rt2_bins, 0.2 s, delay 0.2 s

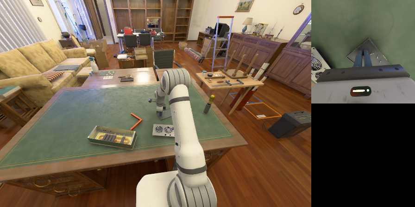R 631 16 16, -2 -6 -100, 95 -32 0, 6. Base. Camera 7 140 709, 74 -9 -66, -12 -99 0

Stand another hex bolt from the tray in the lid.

0 123 118 139 138 130 129 246 128 128 128
